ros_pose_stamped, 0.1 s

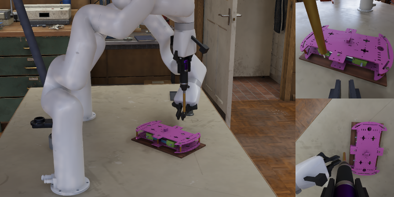R 490 56 299, 2 3 -100, -70 -71 -4, 31. L 495 127 75, -40 -74 -54, -88 48 0, 12. Camera 208 -1636 709, 8 95 -30, 100 -8 0
right_pose: {position: {x: 0.4901, y: 0.0565, z: 0.2988}, orientation: {x: -0.926, y: 0.378, z: -0.004, w: 0.017}}
right_gripper: {position: 0.0310}
left_pose: {position: {x: 0.4954, y: 0.1267, z: 0.0750}, orientation: {x: 0.448, y: -0.754, z: 0.245, w: 0.413}}
left_gripper: {position: 0.0120}

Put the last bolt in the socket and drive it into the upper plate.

right_pose: {position: {x: 0.4969, y: 0.0087, z: 0.2998}, orientation: {x: -0.895, y: 0.445, z: -0.013, w: 0.037}}
right_gripper: {position: 0.0191}
left_pose: {position: {x: 0.4981, y: 0.1270, z: 0.0893}, orientation: {x: 0.451, y: -0.762, z: 0.238, w: 0.398}}
